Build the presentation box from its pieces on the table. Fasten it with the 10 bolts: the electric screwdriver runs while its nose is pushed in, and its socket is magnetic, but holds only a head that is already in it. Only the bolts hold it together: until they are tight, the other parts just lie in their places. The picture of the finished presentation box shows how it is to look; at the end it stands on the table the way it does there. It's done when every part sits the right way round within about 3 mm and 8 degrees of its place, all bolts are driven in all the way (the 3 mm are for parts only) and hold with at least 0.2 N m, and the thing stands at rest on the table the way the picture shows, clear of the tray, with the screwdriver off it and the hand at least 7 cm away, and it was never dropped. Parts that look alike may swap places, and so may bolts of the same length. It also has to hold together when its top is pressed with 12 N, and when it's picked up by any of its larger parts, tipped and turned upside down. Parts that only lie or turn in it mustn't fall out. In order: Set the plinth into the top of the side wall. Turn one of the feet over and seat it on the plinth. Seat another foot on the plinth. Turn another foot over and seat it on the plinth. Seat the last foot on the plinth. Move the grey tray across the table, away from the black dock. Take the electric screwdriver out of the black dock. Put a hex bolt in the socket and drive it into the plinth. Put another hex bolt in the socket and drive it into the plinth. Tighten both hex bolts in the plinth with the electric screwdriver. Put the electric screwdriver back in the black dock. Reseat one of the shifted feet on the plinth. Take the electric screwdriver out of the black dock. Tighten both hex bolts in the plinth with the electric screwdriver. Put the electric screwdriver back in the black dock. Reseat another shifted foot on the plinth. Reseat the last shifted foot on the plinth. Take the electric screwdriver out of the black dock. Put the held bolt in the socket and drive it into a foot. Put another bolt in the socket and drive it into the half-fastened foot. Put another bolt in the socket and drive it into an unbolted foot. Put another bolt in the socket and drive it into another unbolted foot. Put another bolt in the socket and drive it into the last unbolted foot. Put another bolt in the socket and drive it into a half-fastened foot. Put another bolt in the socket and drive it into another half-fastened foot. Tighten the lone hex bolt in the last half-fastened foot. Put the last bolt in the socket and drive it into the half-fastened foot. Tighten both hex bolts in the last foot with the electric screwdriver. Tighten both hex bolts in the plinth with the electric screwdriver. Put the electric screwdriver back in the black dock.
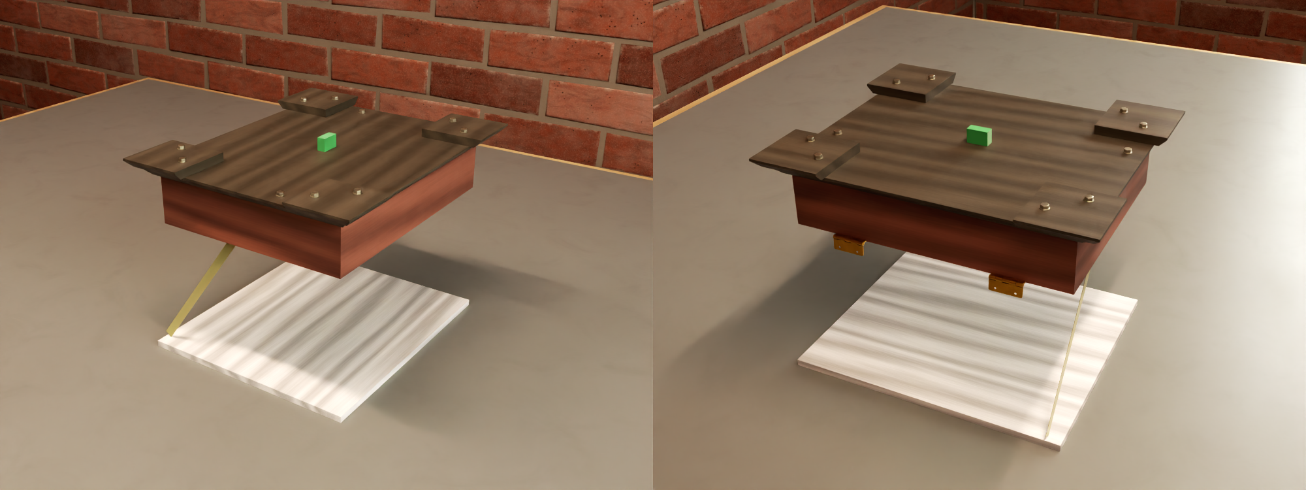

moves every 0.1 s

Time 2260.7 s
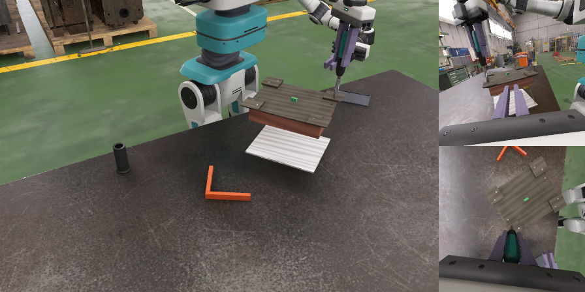C537 R592625520497600498462500592026e519561522 L596648565431514429428500569013e611637681

hold
hold
hold
hold
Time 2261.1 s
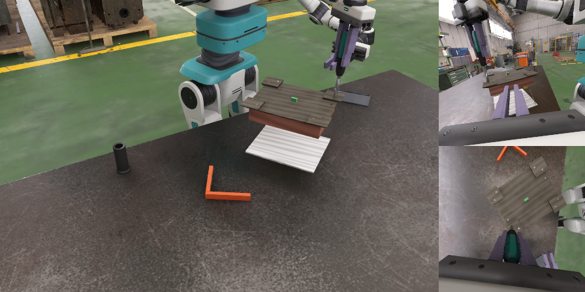C537 R592625520497600498462501592027e519561522 L596648565431514429428500569013e611637682

hold
hold
hold
hold
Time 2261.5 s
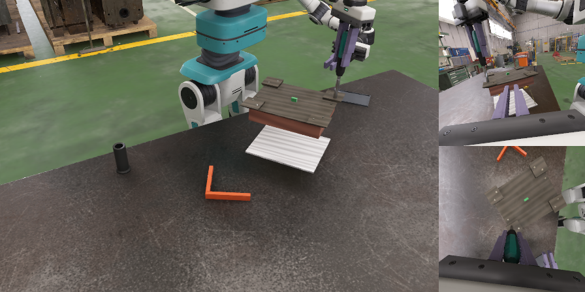C537 R592625520497600498462500592027e519561522 L596648565431514429428500569013e611637681

hold
hold
hold
hold
